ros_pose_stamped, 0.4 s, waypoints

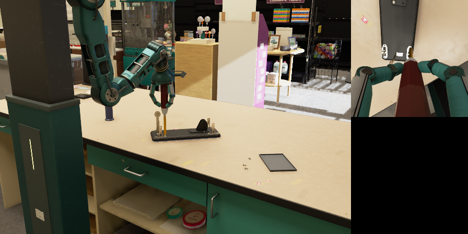R 420 -45 168, 2 -1 -100, -93 -37 -1, 24, tips 0 -19 151, 21 12 151, -15 9 150. Base. Camera -717 -969 543, 76 58 -28, 60 -80 -1
pose: {position: {x: 0.4204, y: -0.0446, z: 0.1678}, orientation: {x: -0.828, y: 0.561, z: -0.011, w: 0.000}}
gripper: {position: 0.0236}
thumb: {thumb_x: 0.0000, thumb_y: -0.0190, thumb_z: 0.1509}
index: {index_x: 0.0206, index_y: 0.0119, index_z: 0.1510}
middle: {middle_x: -0.0151, middle_y: 0.0087, middle_z: 0.1505}
base: {forward: 0.0000, left: 0.0000, turn_left: 0.000}

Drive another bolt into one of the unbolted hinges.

pose: {position: {x: 0.4195, y: -0.0441, z: 0.1687}, orientation: {x: -0.828, y: 0.561, z: -0.009, w: 0.000}}
gripper: {position: 0.0083}
thumb: {thumb_x: 0.0020, thumb_y: -0.0047, thumb_z: 0.1441}
index: {index_x: -0.0183, index_y: 0.0019, index_z: 0.1272}
middle: {middle_x: 0.0129, middle_y: 0.0027, middle_z: 0.1345}
